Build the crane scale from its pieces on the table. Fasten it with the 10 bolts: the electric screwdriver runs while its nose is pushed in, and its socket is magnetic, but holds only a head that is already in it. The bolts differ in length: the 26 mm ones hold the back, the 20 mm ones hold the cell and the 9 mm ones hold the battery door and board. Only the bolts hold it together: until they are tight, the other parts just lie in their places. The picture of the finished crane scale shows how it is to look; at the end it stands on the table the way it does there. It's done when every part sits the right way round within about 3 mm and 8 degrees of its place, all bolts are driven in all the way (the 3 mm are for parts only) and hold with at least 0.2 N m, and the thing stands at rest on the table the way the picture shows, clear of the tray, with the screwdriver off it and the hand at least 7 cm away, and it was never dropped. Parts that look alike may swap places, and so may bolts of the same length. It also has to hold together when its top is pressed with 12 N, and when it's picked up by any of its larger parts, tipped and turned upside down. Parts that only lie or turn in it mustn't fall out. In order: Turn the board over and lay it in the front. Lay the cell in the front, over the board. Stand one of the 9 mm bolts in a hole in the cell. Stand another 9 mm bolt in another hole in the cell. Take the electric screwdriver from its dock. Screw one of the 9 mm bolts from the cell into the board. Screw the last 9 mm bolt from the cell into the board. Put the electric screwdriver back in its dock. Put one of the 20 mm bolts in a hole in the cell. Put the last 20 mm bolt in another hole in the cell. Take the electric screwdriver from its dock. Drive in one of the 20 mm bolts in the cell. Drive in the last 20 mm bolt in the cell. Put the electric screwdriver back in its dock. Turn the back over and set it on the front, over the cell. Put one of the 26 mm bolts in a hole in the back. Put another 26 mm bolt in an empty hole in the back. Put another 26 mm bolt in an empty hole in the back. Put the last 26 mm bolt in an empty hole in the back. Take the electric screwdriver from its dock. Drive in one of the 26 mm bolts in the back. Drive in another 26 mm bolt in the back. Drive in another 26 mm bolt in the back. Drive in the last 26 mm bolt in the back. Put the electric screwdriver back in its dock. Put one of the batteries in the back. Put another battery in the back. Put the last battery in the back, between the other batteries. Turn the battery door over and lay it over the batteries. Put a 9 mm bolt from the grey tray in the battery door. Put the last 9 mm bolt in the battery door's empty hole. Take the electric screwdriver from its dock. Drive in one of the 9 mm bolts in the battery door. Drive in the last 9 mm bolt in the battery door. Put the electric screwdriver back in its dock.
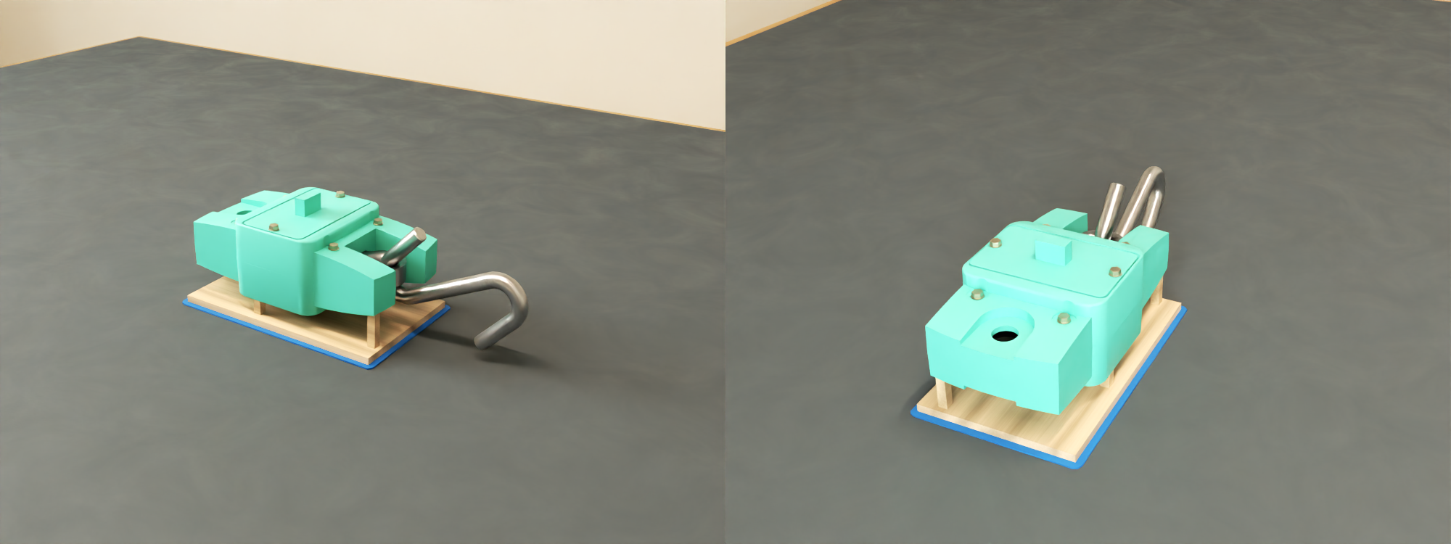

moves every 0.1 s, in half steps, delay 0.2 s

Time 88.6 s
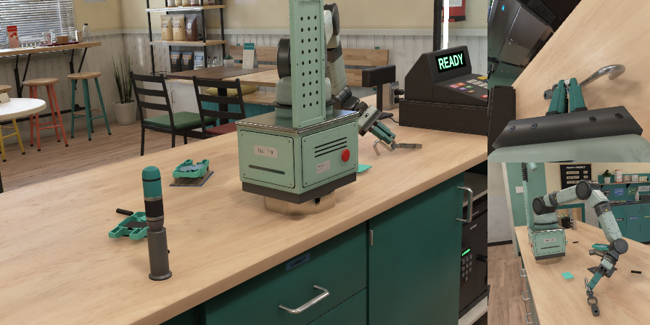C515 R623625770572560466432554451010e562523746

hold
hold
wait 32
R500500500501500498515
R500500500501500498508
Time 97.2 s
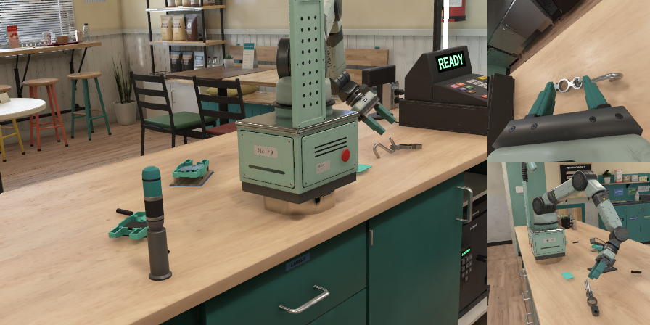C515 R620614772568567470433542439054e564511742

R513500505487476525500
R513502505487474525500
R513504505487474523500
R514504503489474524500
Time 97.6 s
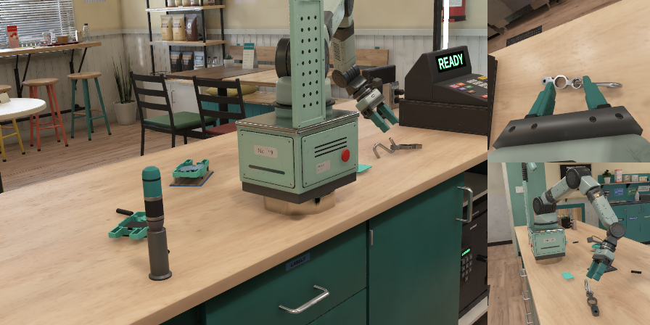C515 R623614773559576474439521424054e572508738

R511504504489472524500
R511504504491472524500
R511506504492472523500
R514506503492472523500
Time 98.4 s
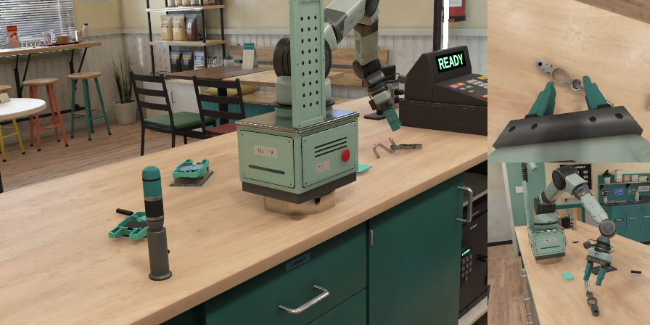C515 R628616775539590482474492404054e588507728

R513508505497468520500
R513508505497466520500
R511506506499468521500
R511508504499468519500
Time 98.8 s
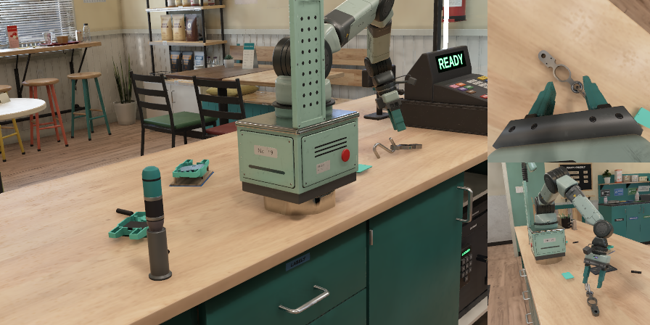C515 R630618776528595488499488401054e597509723

R511508504499466519500
R512510502501466520500
R514512503504468518500
R511514504505470517500
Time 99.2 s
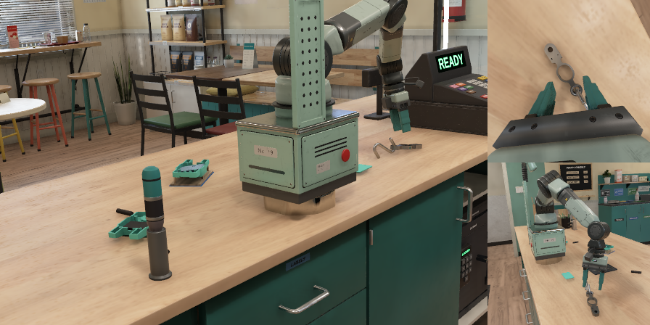C515 R633619777516598492525489404054e604514718

R511516504503470514500
R509518503504474512500
R506520502504478512500
R504524501504484508500
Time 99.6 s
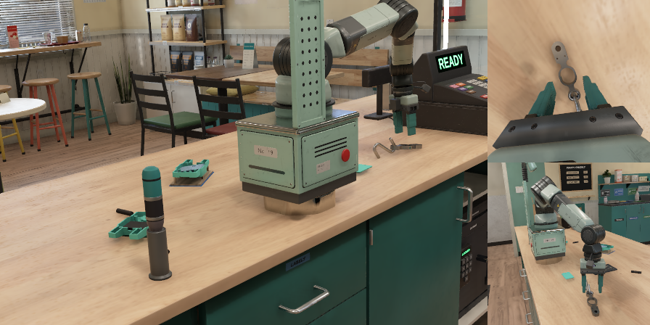C515 R635622778507600497545495411054e610520713

R502528501502490505500
R499524502
R500516500
R500508500
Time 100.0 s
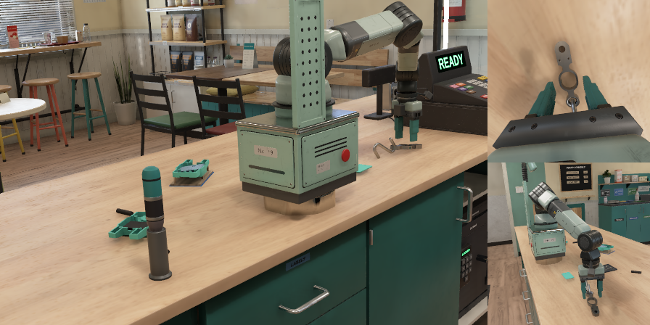C515 R636627778500600500556500417054e613527711

hold
hold
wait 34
R500508500
R500516500
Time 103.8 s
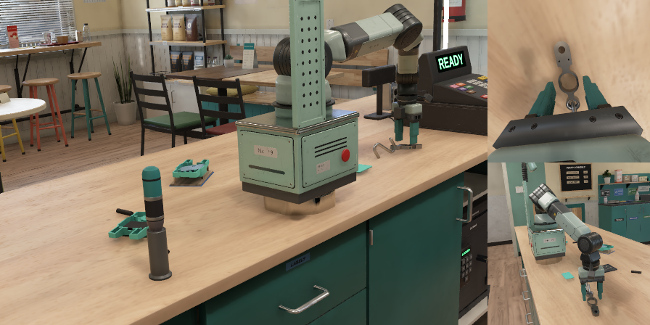C515 R636629778500600500556500417054e613528712

R500522500
R500522500
R499518502
R499512502
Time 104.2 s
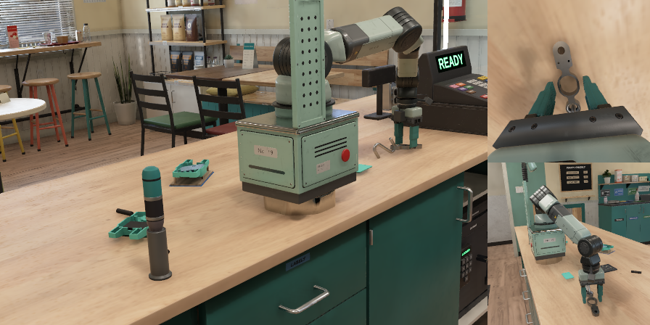C515 R636633778500600500556500417054e613530712

hold
R500502500
R500502500500500500460
R500500500500500500460
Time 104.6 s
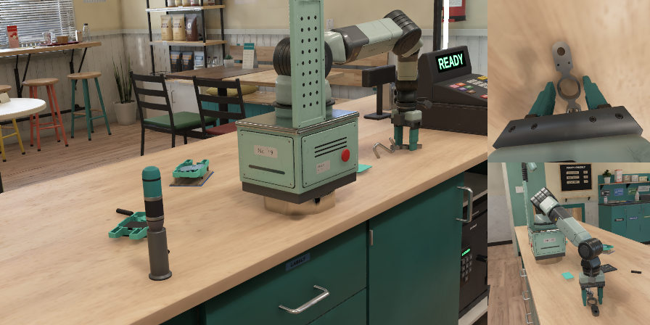C515 R636635778500600500556500417054e613532713

R500500500500500500460
R500500500500500500460e503506497
R499500502500500500490
R500500500500500500490
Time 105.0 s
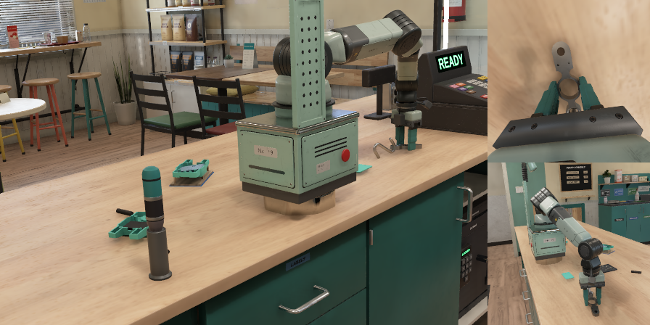C515 R636635778500600500556500417040e613532713

R499500502500500500490
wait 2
R500496500
R500490500
R502480501
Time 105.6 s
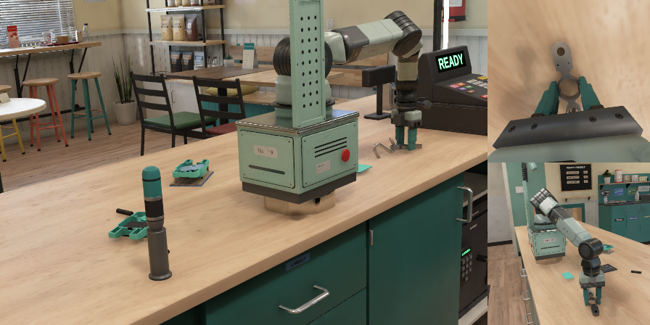C515 R636635778500600500556500417040e613533713

R502472501
R502470501
R500476500
R500486500
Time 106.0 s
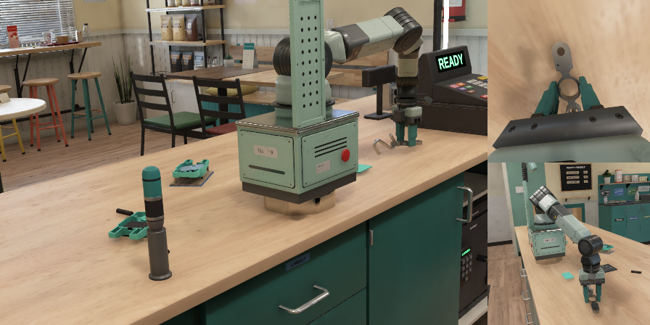C515 R636632778500600500556500417040e613531712

R500494500
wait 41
R497492501
R492482499500502500500
R472472496500510500500
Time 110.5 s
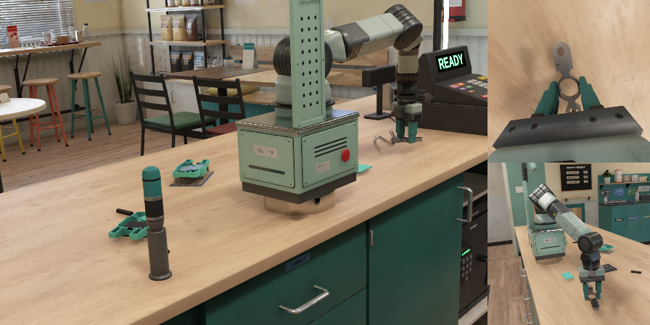C515 R636629778500600500556500417040e613528712

R448464492497518501500
R423462489497526501500
R409468486497532501500
R402474483497536501500e468436505
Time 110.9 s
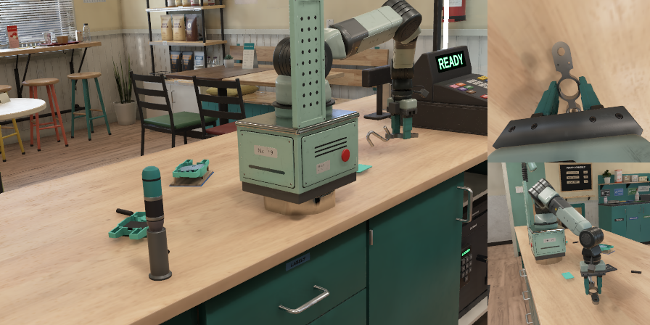C515 R630624777500600500550500413040e612521711

R400476483497536501500
R399480480497536501500
R399484480496536501500
R401488479496536501500
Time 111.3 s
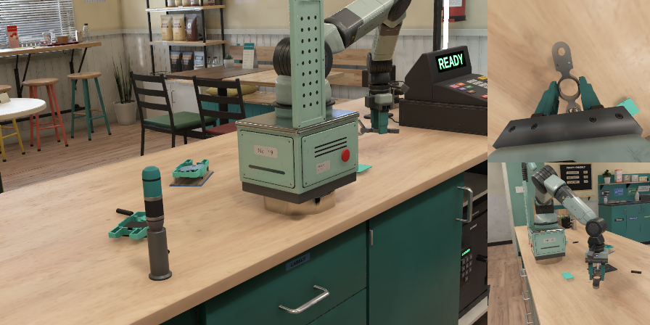C515 R612619774500600498529499404040e605507713

R402488482497536501500
R402488482498538499500
R403490480496538499500e441466523
R401490479496536499500
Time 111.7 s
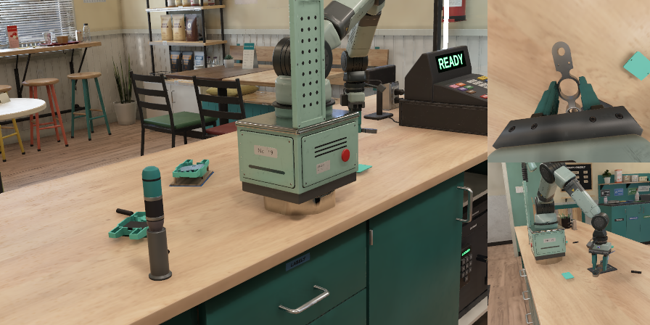C515 R591616770500600496502496400040e593496717

R402490477498534499500
R398492476498536499500
R400494476496536501500
R399494474496536499500
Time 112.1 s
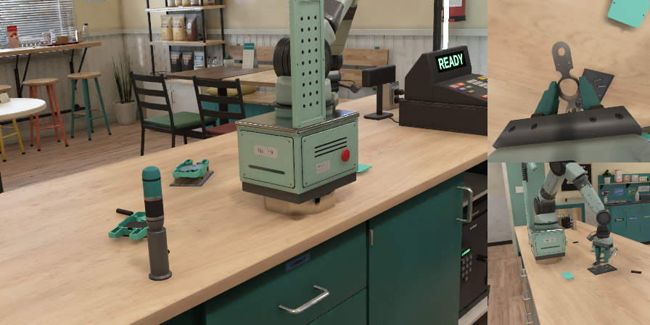C515 R567614765500600495471495404040e579489722

R400492472498536499500
R400492472498536499500
R400492472496536499500
R400492470497534497500
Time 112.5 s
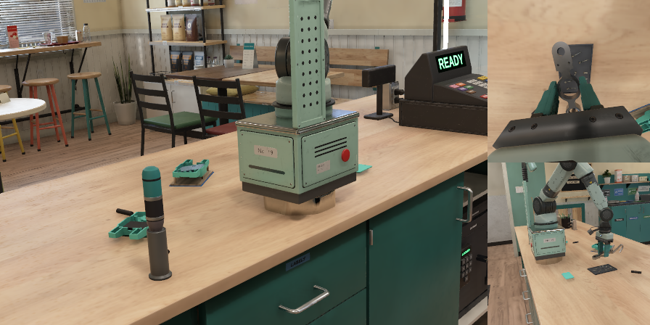C515 R548613760500600493449494414040e562484726

R402494466499536497500e425488501
R403496467498536499500
R404498465496536499500
R405496470497536497500
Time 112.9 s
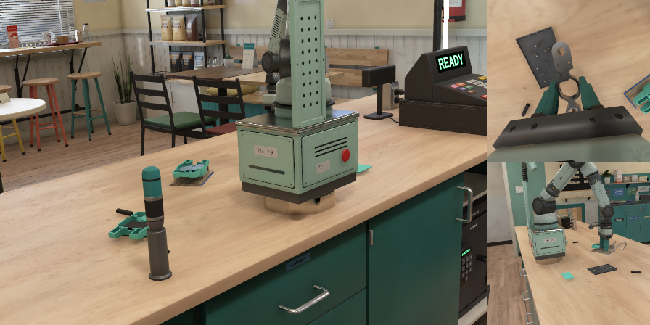C515 R524612753500600491426494433040e545480727

R407496470497536497500
R405496470499536497500
R405498468499536497500
R410500467497534497500
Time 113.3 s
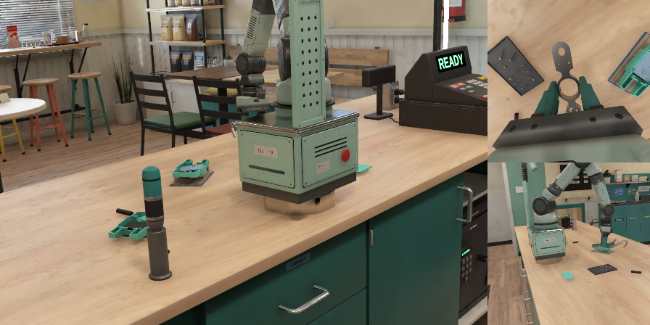C515 R506612746499599489412494453040e528480726

R410504467497534497500
R408506467497536497500
R410508465497536497500
R412510466497534497500
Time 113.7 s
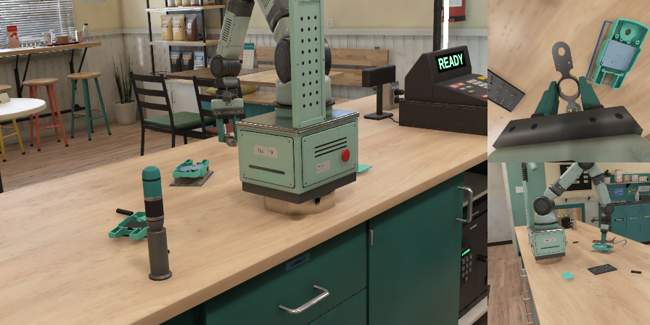C515 R486612739499599487402496478040e512481722

R420514469499532496500
R430520470499528497500
R442528477499522497500
R461534486499516497500
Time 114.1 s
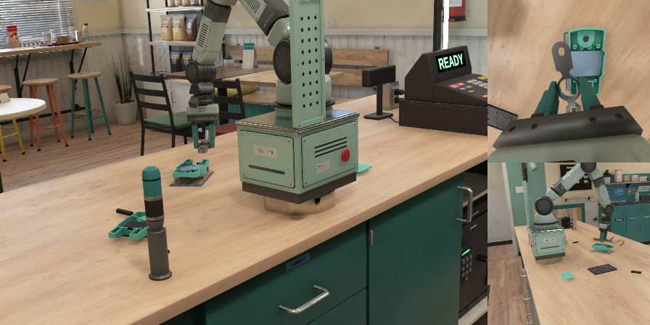C515 R467614731499599485400500505040e497485718

R479536494500508500500
R496530501
R500520500
R500508500
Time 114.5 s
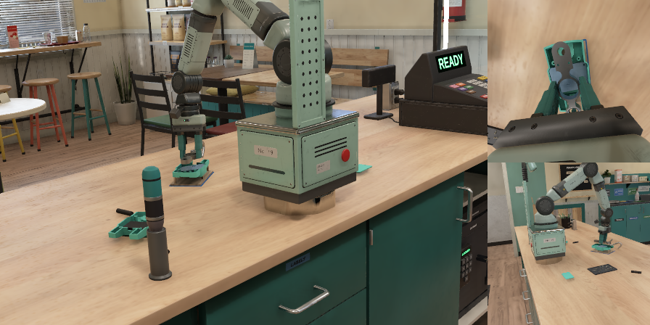C515 R456622727499599485402502520040e488491717

hold
hold
R502498501501500498500
hold
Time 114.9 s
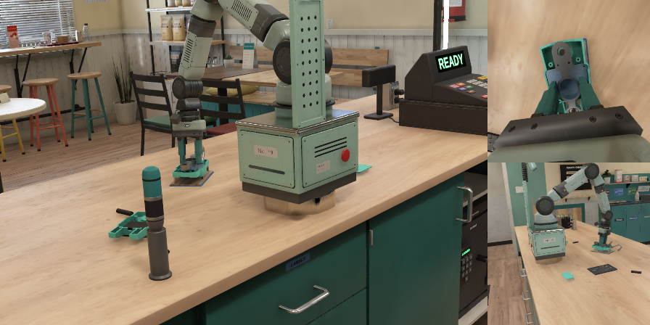C515 R456625727498599485402501520040e487494718

hold
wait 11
R499500502
R499504502
R500508500
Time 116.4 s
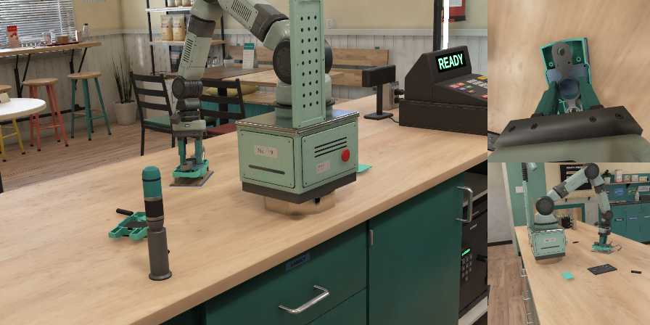C515 R456625727499599485402502520040e487494718

R500508500
R500506500
R500506500
R500506500
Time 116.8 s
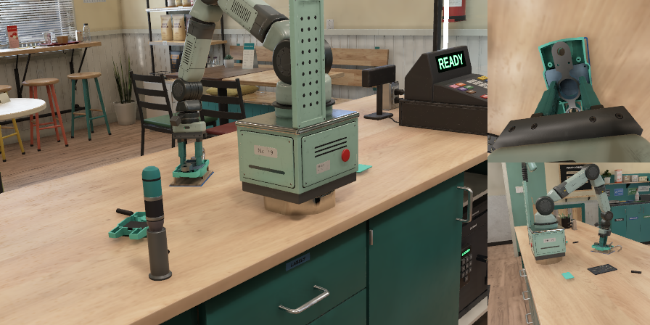C515 R456627727499599485402502520040e486495718

R500496500
hold
hold
hold
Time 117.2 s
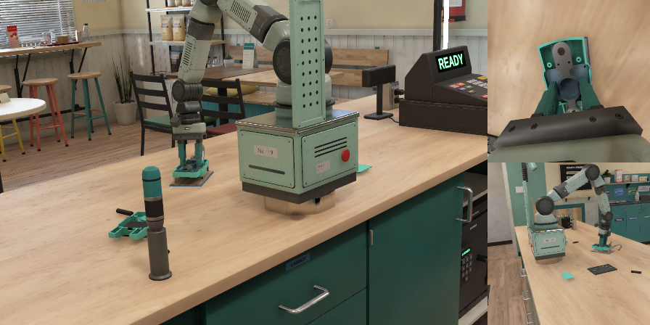C515 R456627727499599485402502520040e486495718

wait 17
R500496500497500501500
R501492503490502503500
R501490503488502504500
hold
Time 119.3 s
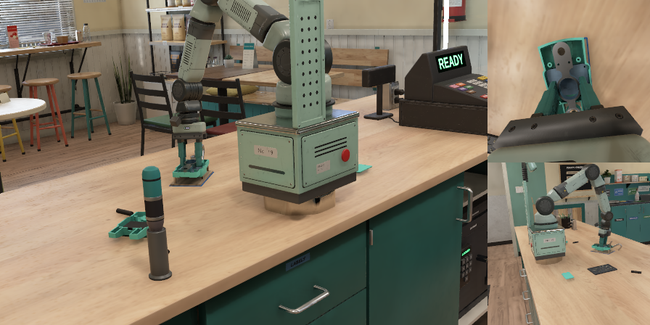C515 R456627727499599484402502520040e487495719

R500500500497500501500
R501504498
R500506500
R500506500
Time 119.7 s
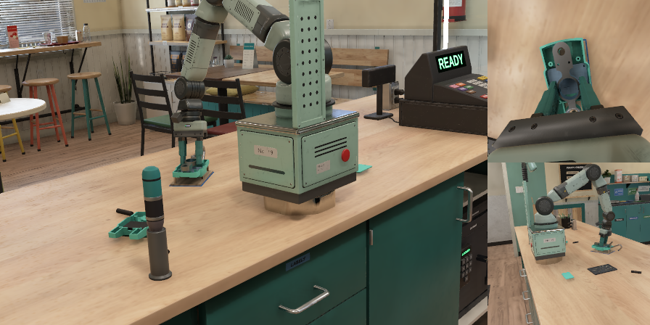C515 R456626727497598478402501521040e490496722

R500504500
R500504500
hold
R500500500
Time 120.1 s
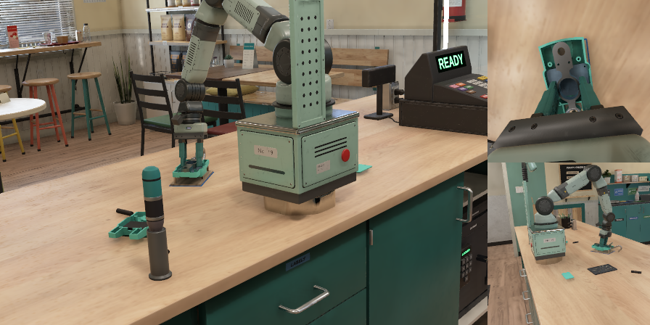C515 R456628727497597478402501521040e490497723

R500500500
hold
R500500500
hold
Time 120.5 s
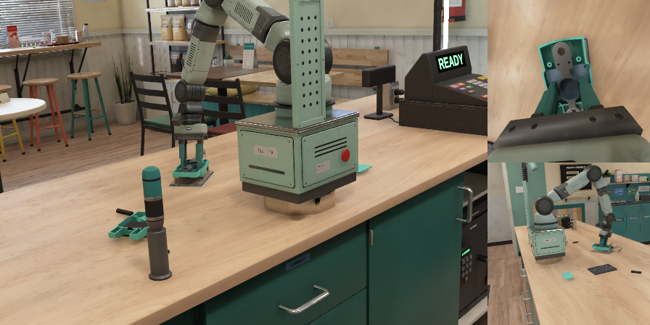C515 R456628727497597478402501521040e490498723

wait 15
R500500500500500500514
R500500500500500500508
hold
hold
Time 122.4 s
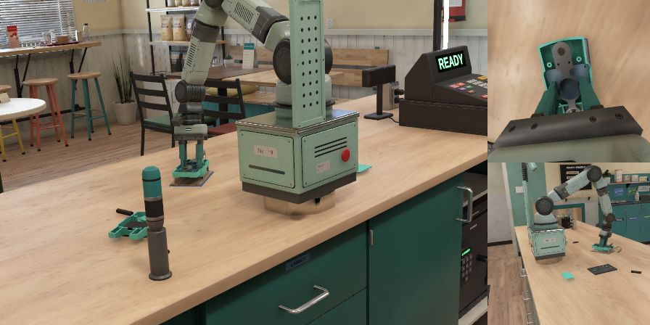C515 R456629727497597478402501521040e490498723

hold
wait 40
R499492502
R499480502
R500462500
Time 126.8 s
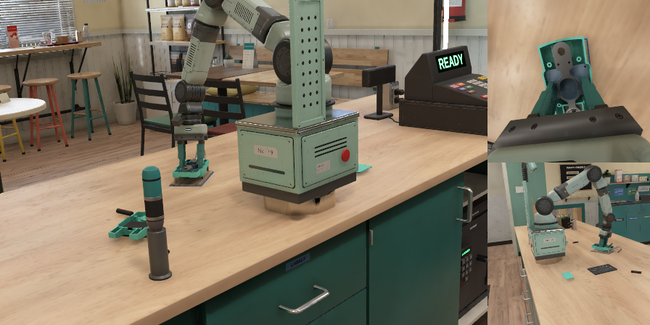C515 R456628727497597478402501521048e490498723

R504448501498500499479
R528438512501504498500
R555440524501508498500
R578456532501510498500
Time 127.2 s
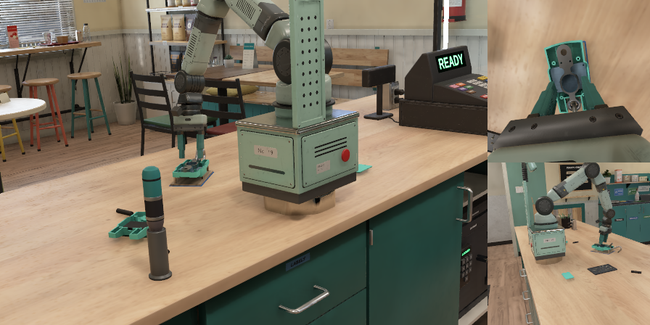C515 R457619728497597478402502521047e492492721

R590474539503512499500
R595488543503514499500
R591498542503514499500
R593502542503514499500
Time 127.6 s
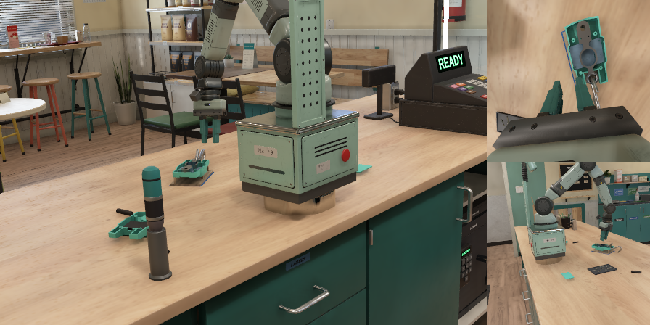C515 R474611735496598480404502529027e504483720

R598504540503514499500
R598506540503514499500
R598508540503512497500
R596508539503512499500e562506518
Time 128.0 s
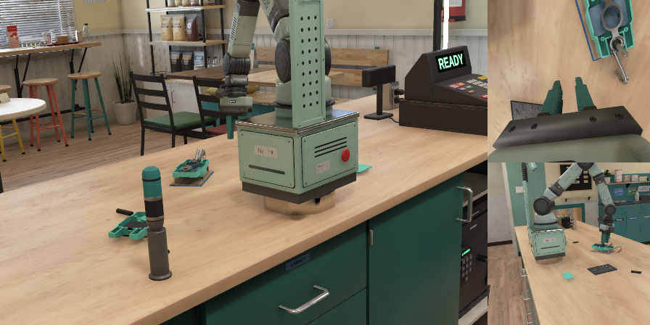C515 R492611743494598482408502538027e516481724

R597508537503514499500
R600510536503514499500
R600512534503514499500
R602516535503514499500
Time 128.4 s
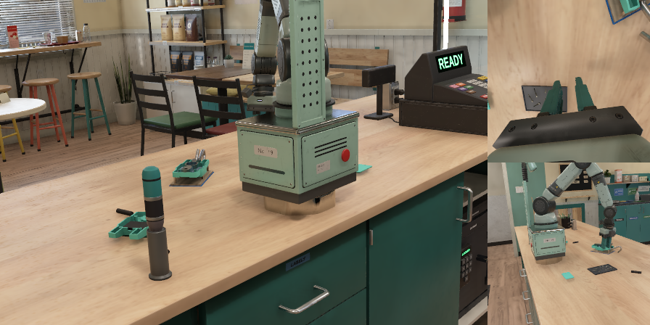C515 R513613752493599484412501547027e530482728

R598520534503512499500
R593526532503512499500
R589528530503512499500
R572530524502510501500
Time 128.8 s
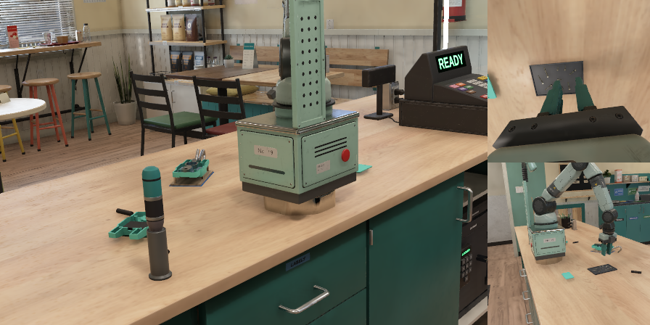C515 R537617760492599487418501557027e543485731

R559534519502508501500e548534515
R541534515501506498500
R526532510501504498500
R513524505
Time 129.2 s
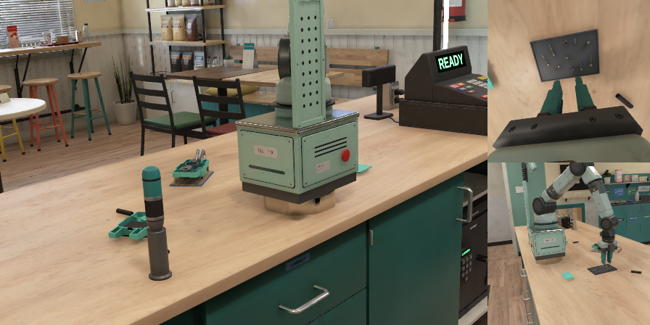C515 R552624765491599489422500562027e554492735

R508516503
R501508503
hold
hold
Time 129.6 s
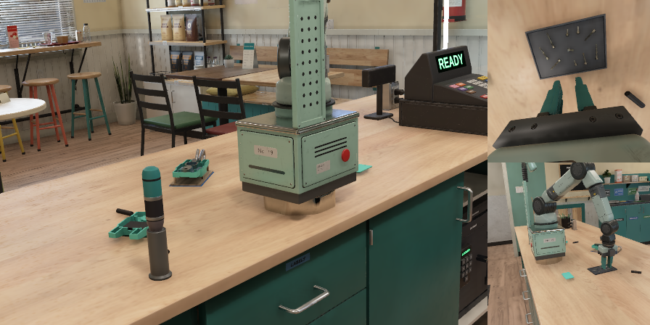C515 R555629766491599489423500563027e557497737

hold
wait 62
R499498497499500502500
R497494497496502505500
R492492493493504508500
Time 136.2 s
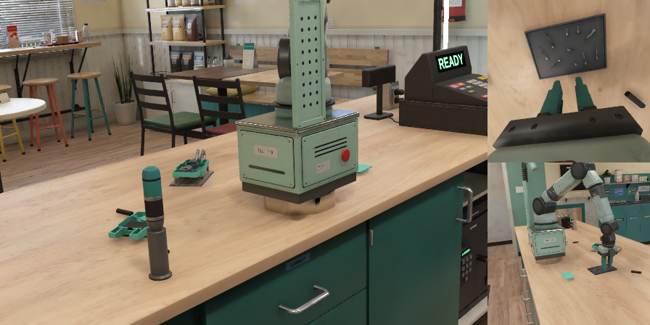C515 R554629766491599489423500563027e557497737

R483494488488506515500
R479496482484508520500
R476498478481508523500
R475498476478508526500
